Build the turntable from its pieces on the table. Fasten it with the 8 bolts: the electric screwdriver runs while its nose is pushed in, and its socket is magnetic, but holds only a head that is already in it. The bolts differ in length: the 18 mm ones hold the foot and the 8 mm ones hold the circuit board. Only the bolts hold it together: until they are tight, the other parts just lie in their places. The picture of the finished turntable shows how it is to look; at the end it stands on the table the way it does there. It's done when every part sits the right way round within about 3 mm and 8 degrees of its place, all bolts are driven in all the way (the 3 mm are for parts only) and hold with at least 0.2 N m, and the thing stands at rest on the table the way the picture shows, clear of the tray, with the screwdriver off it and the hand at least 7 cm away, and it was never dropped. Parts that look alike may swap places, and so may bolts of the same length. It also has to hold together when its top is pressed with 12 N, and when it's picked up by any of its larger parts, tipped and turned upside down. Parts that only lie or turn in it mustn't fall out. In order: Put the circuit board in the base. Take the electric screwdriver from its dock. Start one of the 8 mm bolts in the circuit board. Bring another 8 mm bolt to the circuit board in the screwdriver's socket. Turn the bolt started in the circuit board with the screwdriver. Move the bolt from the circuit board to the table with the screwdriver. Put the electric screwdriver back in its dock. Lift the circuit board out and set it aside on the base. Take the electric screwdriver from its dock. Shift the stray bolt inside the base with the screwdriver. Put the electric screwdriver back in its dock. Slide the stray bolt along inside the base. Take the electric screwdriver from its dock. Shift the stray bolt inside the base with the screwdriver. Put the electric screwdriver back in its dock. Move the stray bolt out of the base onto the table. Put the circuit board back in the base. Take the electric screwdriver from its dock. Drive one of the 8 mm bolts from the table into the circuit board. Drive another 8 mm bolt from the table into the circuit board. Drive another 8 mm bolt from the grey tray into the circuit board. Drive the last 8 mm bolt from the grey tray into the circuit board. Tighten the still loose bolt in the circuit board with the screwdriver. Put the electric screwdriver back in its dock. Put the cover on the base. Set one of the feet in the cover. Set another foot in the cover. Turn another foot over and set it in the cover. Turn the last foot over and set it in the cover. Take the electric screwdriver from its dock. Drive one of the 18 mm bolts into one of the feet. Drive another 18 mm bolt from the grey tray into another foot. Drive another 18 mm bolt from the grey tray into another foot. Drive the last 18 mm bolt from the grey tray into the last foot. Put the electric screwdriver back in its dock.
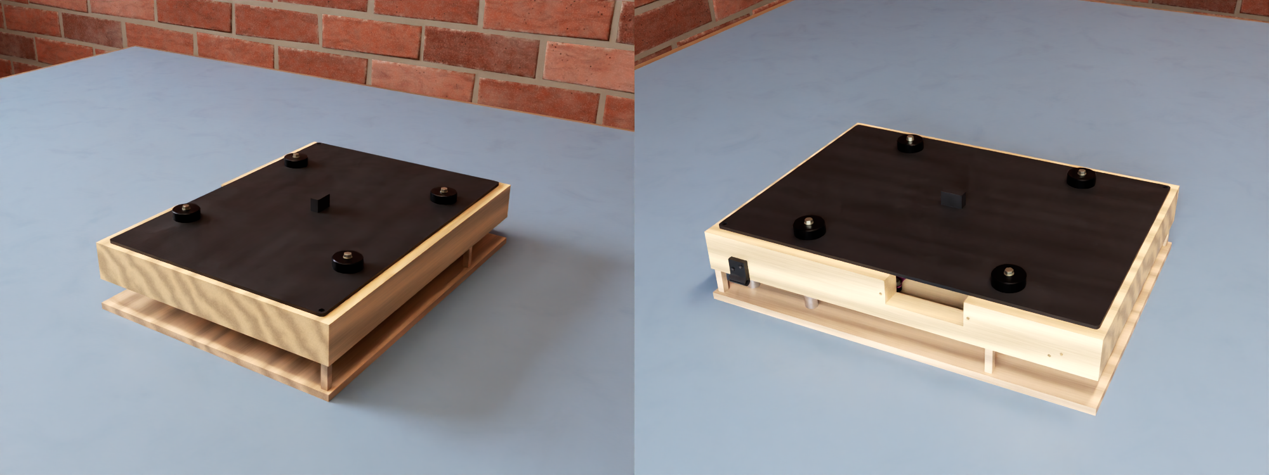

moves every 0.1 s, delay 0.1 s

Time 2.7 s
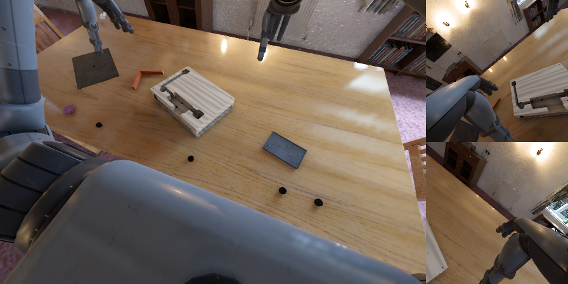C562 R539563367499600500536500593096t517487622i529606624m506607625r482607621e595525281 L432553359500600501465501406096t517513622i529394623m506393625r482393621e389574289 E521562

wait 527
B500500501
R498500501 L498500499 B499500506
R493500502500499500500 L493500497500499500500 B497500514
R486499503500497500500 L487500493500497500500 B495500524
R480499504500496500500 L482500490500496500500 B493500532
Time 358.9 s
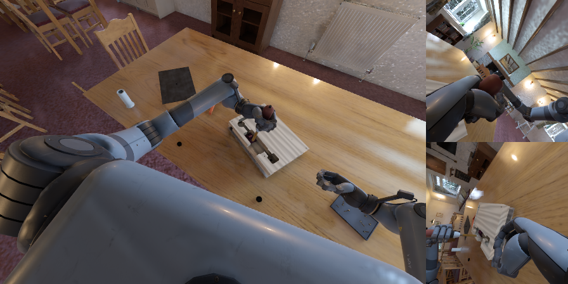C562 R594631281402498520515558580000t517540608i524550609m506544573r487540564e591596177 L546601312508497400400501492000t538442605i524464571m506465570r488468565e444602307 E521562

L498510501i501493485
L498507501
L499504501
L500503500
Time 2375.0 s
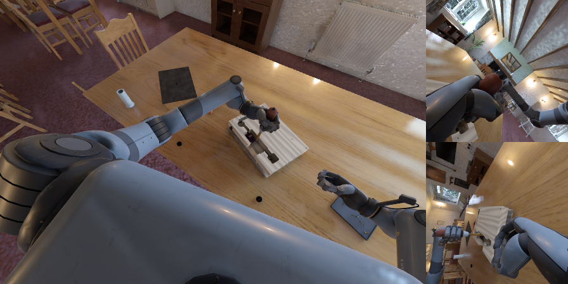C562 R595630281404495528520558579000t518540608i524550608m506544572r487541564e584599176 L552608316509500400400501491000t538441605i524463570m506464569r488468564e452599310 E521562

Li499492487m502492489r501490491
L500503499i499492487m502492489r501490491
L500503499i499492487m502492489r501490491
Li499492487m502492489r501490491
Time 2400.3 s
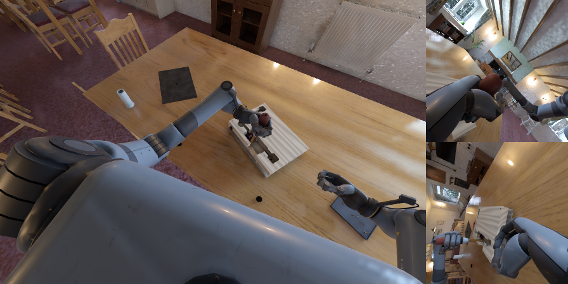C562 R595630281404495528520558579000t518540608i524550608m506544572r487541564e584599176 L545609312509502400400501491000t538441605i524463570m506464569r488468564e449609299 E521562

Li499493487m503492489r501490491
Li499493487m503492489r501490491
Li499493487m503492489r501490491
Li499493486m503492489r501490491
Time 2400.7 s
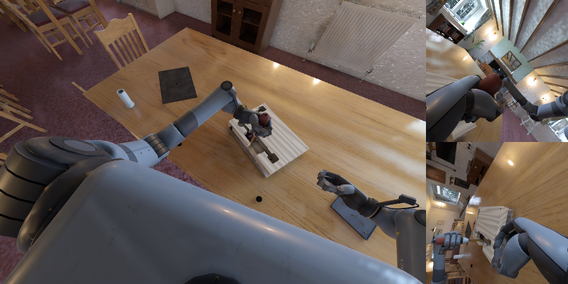C562 R595630281404495528520558579000t518540608i524550608m506544572r487541564e584599176 L545609312509502400400501491000t538441605i524463570m506464569r488468564e449609299 E521562

Li499493486m503492489r501490490
Li499493487m503492489r501490490
Li499493487m503492489r501490491
Li499493487m503492489r501490491
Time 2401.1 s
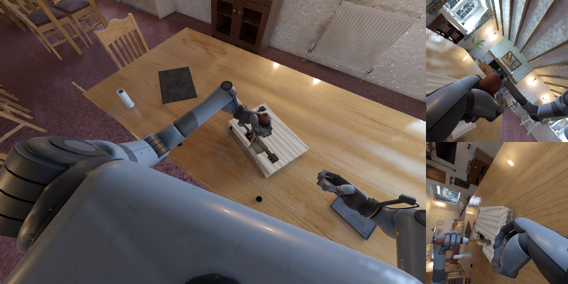C562 R595630281404495528520558579000t518540608i524550608m506544572r487541564e584599176 L545609312509502400400501491000t538441605i524463570m506464569r488468564e449609299 E521562

Li499493487m503492489r501490491
Li499493487m503492489r501490491
Li499493487m503492489r501490491
Li499493487m503492489r501490491
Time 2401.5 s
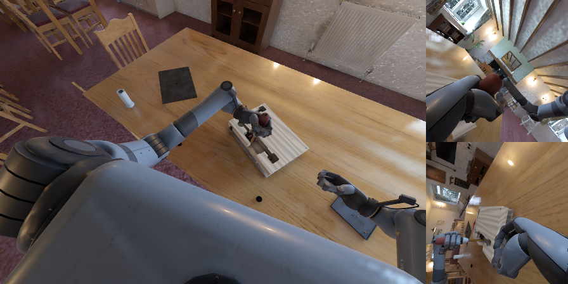C562 R595630281404495528520558579000t518540608i524550608m506544572r487541564e584599176 L545609312509502400400501492000t538441605i524463570m506464569r488468564e449609299 E521562

Li499493487m503492489r501490491
Li499493487m503492489r501490491
Li499493487m503492489r501490491
Li499493487m503492489r501490491
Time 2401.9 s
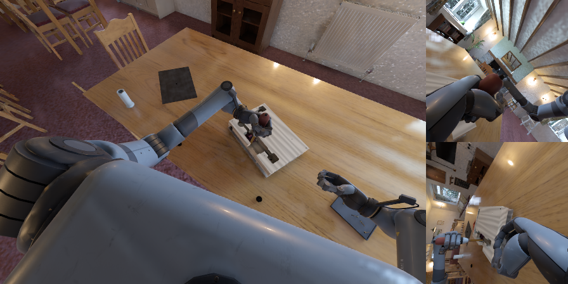C562 R595630281404495528520558579000t518540608i524550608m506544572r487541564e584599176 L545609312509502400400501492000t538441605i524463570m506464569r488468564e449609299 E521562

Li499493487m503492489r501490491
Li499493487m503492489r501490491
Li499493487m503492489r501490490
Li499493487m503492489r501490490
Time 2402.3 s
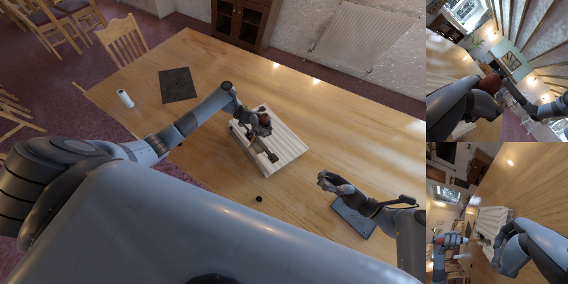C562 R595630281404495528520558579000t518540608i524550608m506544572r487541564e584599176 L545609312509502400400501491000t538441605i524463570m506464569r488468564e449609299 E521562

Li499493487m503492489r501490491
Li499493487m503492489r501490491
Li499493487m503492489r501490491
Li499493487m503492489r501490491
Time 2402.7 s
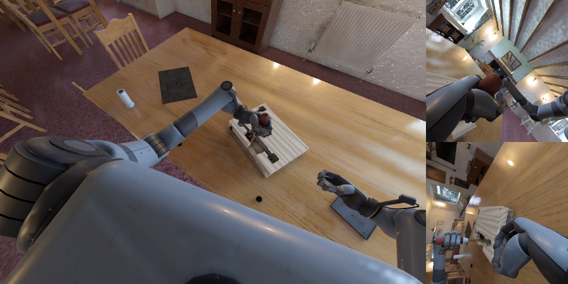C562 R595630281404495528520558579000t518540608i524550608m506544572r487541564e584599176 L545609312509502400400501491000t538441605i524463570m506464569r488468564e449609299 E521562

Li499493487m503492489r501490491
Li499493487m503492489r501490491
Li499493487m503492489r501490491
Li499493487m503492489r501490491
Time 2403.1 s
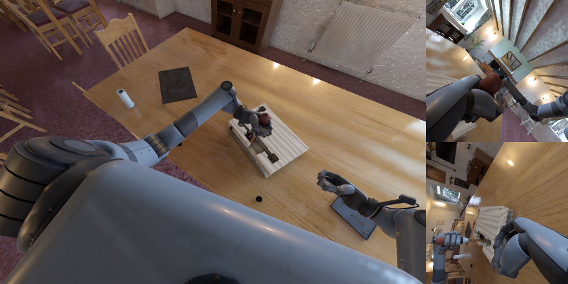C562 R595630281404495528520558579000t518540608i524550608m506544572r487541564e584599176 L545609312509502400400501491000t538441605i524463570m506464569r488468564e449609299 E521562

Li499493487m503492489r501490491
Li499493487m503492489r501490491
Li499493487m503492489r501490491
Li499493487m503492489r501490491
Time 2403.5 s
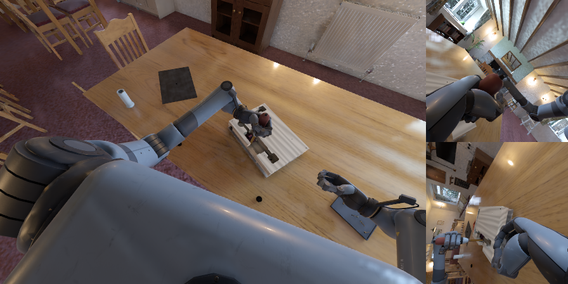C562 R595630281404495528520558579000t518540608i524550608m506544572r487541564e584599176 L545609312509502400400501491000t538441605i524463570m506464569r488468564e449609299 E521562

Li499493487m503492489r501490490
Li499493487m503492489r501490490
Li499493487m503492489r501490491
Li499493487m503492489r501490491
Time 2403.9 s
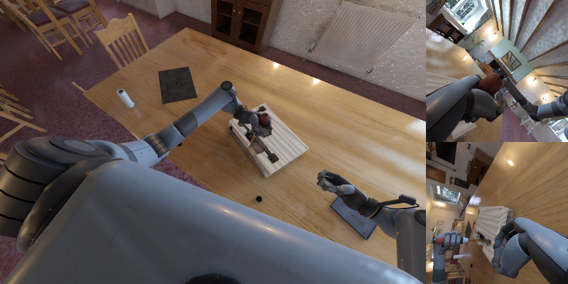C562 R595630281404495528520558579000t518540608i524550608m506544572r487541564e584599176 L545609312509502400400501491000t538441605i524463570m506464569r488468564e449609299 E521562

Li499493487m503492489r501490491
Li499493487m503492489r501490491
Li499493487m503492489r501490491
Li499493487m503492489r501490491
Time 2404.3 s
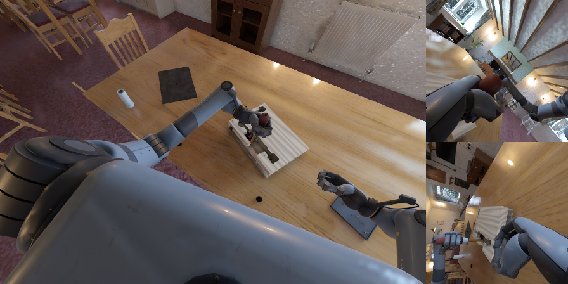C562 R595630281404495528520558579000t518540608i524550608m506544572r487541564e584599176 L545609312509502400400501491000t538441605i524463570m506464569r488468564e449609299 E521562

Li499493487m503492489r501490491
Li499493487m503492489r501490491
Li499493487m503492489r501490491
Li499493487m503492489r501490491
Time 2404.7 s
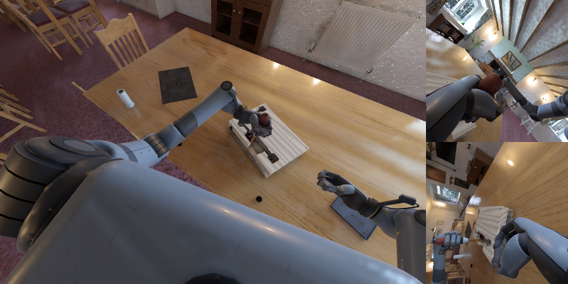C562 R595630281404495528520558579000t518540608i524550608m506544572r487541564e584599176 L545609312509502400400501491000t538441605i524463570m506464569r488468564e449609299 E521562

Li499493487m503492489r501490490
Li499493487m503492489r501490490
Li499493487m503492489r501490491
Li499493487m503492489r501490491
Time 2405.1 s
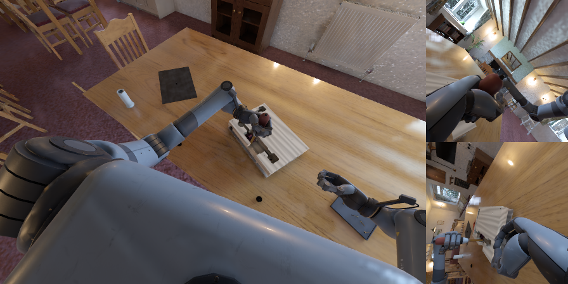C562 R595630281404495528520558579000t518540608i524550608m506544572r487541564e584599176 L545609312509502400400501491000t538441605i524463570m506464569r488468564e449609299 E521562

Li499493487m503492489r501490491
Li499493487m503492489r501490491
Li499493487m503492489r501490491
Li499493487m503492489r501490491
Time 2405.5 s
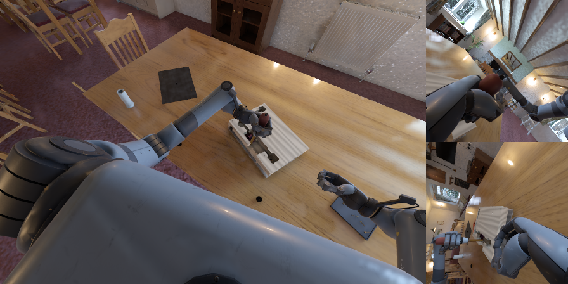C562 R595630281404495528520558579000t518540608i524550608m506544572r487541564e584599176 L545609312509502400400501491000t538441605i524463570m506464569r488468564e449609299 E521562

Li499493487m503492489r501490491
Li499493487m503492489r501490491
Li499493487m503492489r501490491
Li499493487m503492489r501490491
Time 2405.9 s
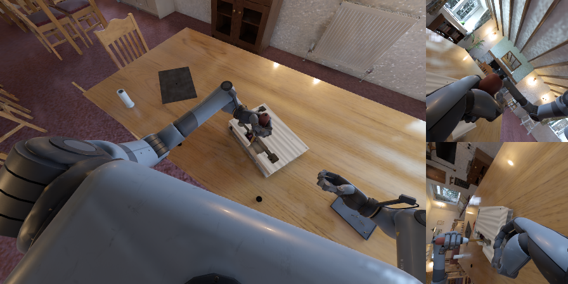C562 R595630281404495528520558579000t518540608i524550608m506544572r487541564e584599176 L545609312509502400400501491000t538441605i524463570m506464569r488468564e449609299 E521562

Li499493487m503492489r501490491
Li499493487m503492489r502490491
Li499493487m503492488r502490490
Li499493486m503492488r502490490
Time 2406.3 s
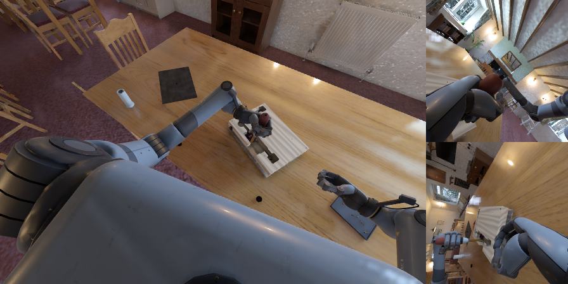C562 R595630281404495528520558579000t518540608i524550608m506544572r487541564e584599176 L545609312509502400400501491000t538441605i524463570m506464569r488468564e449609299 E521562

Li499493487m503492489r502490491
Li499493487m503492489r501490491
Li499493487m503492489r501490491
Li499493487m503492489r501490491
